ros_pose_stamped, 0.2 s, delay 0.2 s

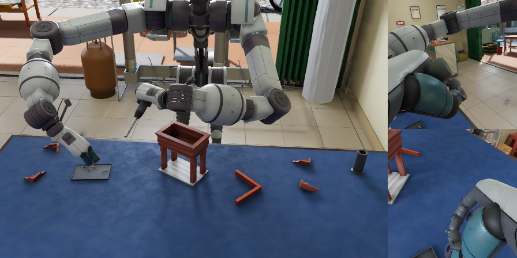R 716 -363 883, -34 23 -91, 67 74 -6, 0, tips 25 50 133, 29 66 135, 9 56 79. L 564 -165 1043, -56 -20 -80, 21 91 -37, 0, tips 48 -80 125, 30 -52 80, 8 -50 80. Base. Camera 1868 103 1803, -83 -6 -55, -7 100 0
right_pose: {position: {x: 0.7163, y: -0.3627, z: 0.8833}, orientation: {x: -0.360, y: -0.909, z: -0.045, w: 0.203}}
right_gripper: {position: 0.0000}
right_thumb: {thumb_x: 0.0246, thumb_y: 0.0502, thumb_z: 0.1326}
right_index: {index_x: 0.0291, index_y: 0.0657, index_z: 0.1346}
right_middle: {middle_x: 0.0090, middle_y: 0.0555, middle_z: 0.0790}
left_pose: {position: {x: 0.5636, y: -0.1648, z: 1.0431}, orientation: {x: -0.155, y: -0.937, z: 0.150, w: 0.275}}
left_gripper: {position: 0.0000}
left_thumb: {thumb_x: 0.0475, thumb_y: -0.0801, thumb_z: 0.1254}
left_index: {index_x: 0.0302, index_y: -0.0522, index_z: 0.0801}
left_middle: {middle_x: 0.0078, middle_y: -0.0500, middle_z: 0.0804}
base: {forward: 0.0000, left: 0.0000, turn_left: 0.000}

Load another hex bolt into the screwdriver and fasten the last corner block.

right_pose: {position: {x: 0.7382, y: -0.3303, z: 0.9096}, orientation: {x: -0.324, y: -0.905, z: -0.056, w: 0.270}}
right_thumb: {thumb_x: 0.0276, thumb_y: 0.0582, thumb_z: 0.1286}
right_index: {index_x: 0.0293, index_y: 0.0588, index_z: 0.1308}
right_middle: {middle_x: 0.0090, middle_y: 0.0554, middle_z: 0.0794}
left_pose: {position: {x: 0.5637, y: -0.1646, z: 1.0436}, orientation: {x: -0.156, y: -0.938, z: 0.150, w: 0.272}}
left_thumb: {thumb_x: 0.0436, thumb_y: -0.0911, thumb_z: 0.1165}
left_index: {index_x: 0.0318, index_y: -0.0563, index_z: 0.0691}
left_middle: {middle_x: 0.0068, middle_y: -0.0510, middle_z: 0.0774}
base: {forward: 0.0001, left: -0.0001, turn_left: 0.000}
